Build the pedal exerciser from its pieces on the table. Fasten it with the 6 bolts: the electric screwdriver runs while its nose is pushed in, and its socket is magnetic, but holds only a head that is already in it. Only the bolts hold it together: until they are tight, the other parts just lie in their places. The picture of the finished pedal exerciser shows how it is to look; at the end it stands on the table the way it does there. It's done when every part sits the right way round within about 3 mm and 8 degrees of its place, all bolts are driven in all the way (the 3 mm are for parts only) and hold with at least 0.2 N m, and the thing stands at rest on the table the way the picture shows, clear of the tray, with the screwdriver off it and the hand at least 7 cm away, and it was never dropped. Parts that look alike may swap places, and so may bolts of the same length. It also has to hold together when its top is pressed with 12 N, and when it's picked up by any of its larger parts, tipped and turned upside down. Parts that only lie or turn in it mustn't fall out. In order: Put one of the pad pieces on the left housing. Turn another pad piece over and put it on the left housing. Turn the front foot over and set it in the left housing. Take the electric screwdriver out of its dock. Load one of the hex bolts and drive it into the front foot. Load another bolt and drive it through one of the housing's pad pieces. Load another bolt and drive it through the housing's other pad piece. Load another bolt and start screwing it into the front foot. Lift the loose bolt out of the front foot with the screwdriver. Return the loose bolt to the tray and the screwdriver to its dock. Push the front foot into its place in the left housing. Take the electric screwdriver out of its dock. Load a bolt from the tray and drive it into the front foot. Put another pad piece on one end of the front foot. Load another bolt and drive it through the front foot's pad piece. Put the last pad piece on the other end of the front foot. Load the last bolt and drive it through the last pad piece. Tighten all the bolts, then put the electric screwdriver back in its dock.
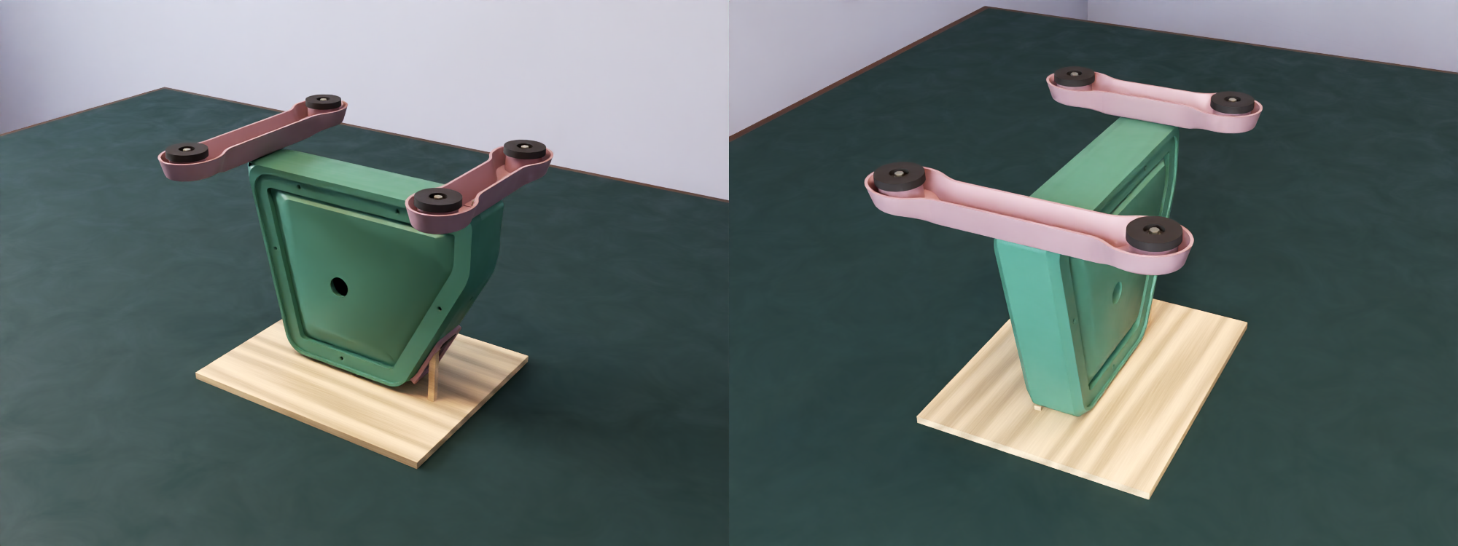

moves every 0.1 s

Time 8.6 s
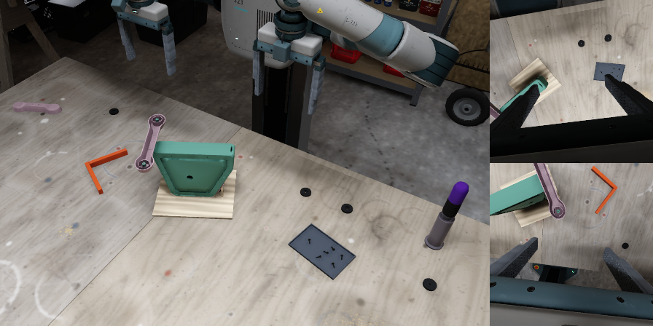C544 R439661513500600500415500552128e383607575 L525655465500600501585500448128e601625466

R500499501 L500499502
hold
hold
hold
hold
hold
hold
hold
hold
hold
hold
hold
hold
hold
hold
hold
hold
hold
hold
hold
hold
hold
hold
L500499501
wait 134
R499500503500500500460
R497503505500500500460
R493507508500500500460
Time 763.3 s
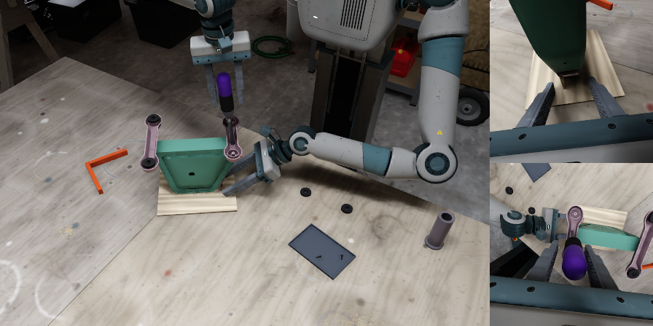C544 R492663475508600501401509492050e431605539 L487738476419559494493500600066e623698460

hold
R499500500500500500460
R499500500500500500460
R500500500500500500467
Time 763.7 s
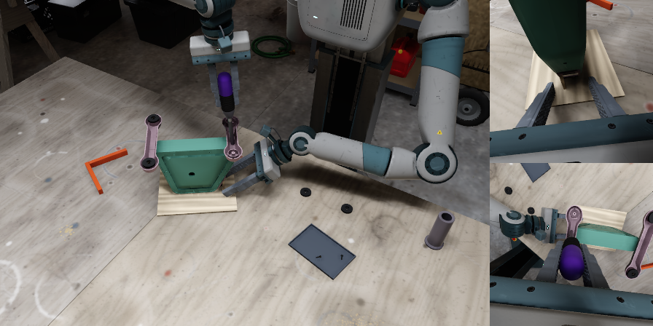C544 R491663475508600500401508492033e431605539 L487738476420559494493500600066e623698460

hold
hold
hold
hold
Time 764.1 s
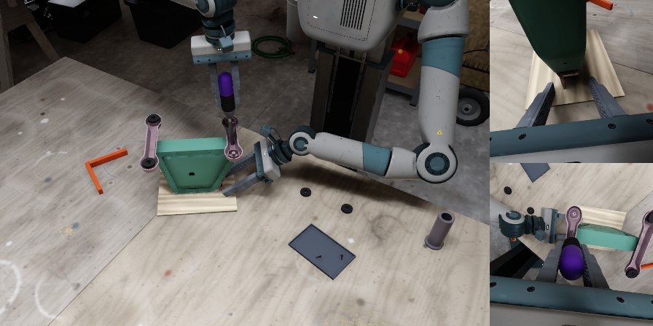C544 R492663475507600500401507492033e431604538 L487738476419559494493500600066e623698460

hold
hold
R500500500
hold
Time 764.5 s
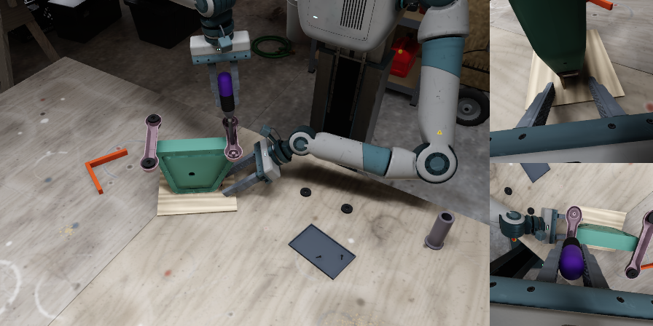C544 R491663475508600500401508492033e431605539 L487738476420559494493500600066e623698460

hold
hold
hold
hold
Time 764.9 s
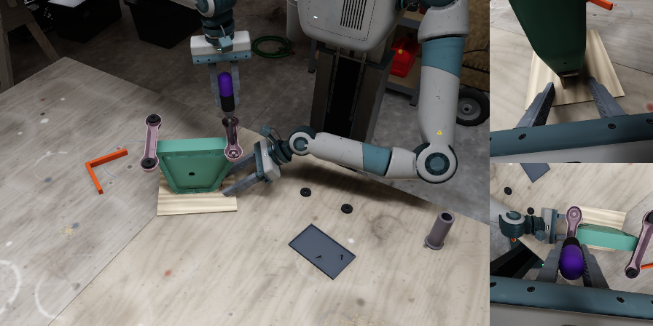C544 R492663475507600500401507492033e431604539 L487738476419559494493500600066e623698460

hold
hold
hold
R500500500
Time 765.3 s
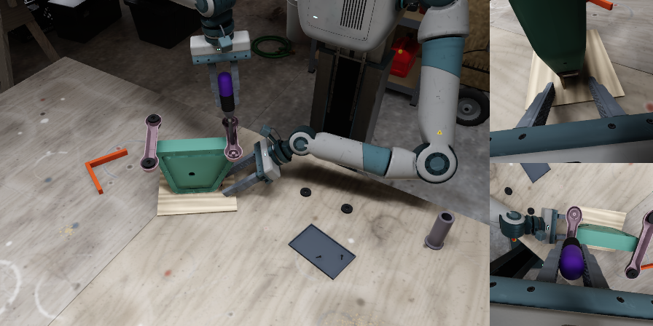C544 R491663475508600500401508492033e431605539 L487738476419559494493500600066e623698460

hold
hold
R501502500
R501504500
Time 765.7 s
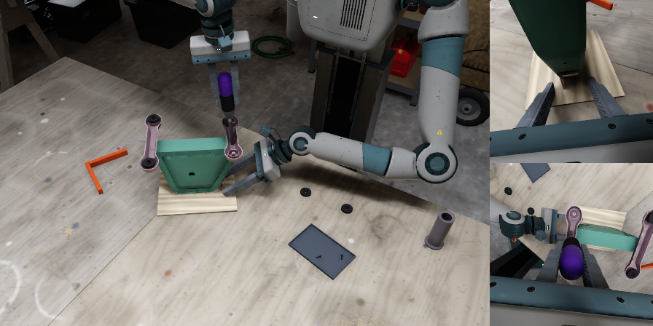C544 R491663475508600500401508492033e431605539 L487738476419559494493500600066e623698460

R501506500
R501507500
R501507500
hold
